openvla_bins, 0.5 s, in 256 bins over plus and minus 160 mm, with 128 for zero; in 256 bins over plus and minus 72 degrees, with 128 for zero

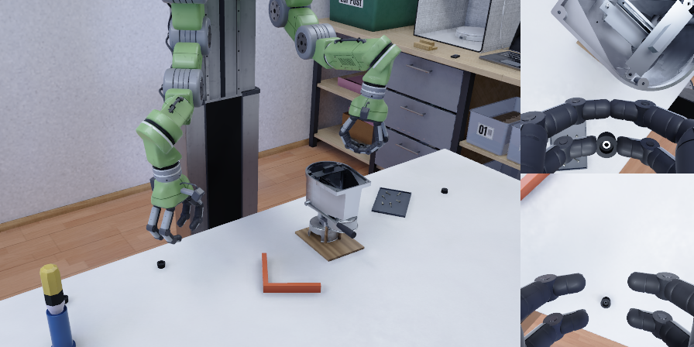R -180 137 1296, 10 88 46, -54 44 -72, 34, tips 18 -25 131, 18 25 130, -18 25 131, -18 -25 131. L 255 -55 1485, -15 92 37, -92 -26 28, 0, tips 18 7 130, 18 -4 130, -18 -15 130, -18 15 130. Base. Camera 1597, 1 -89 -45

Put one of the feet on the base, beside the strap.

46 164 109 122 156 141 68 128 128 128 128 128 128 128 128 128 128 128 128 60 141 85 120 134 126 0 128 128 128 128 128 128 128 128 128 128 128 128 128 128 128
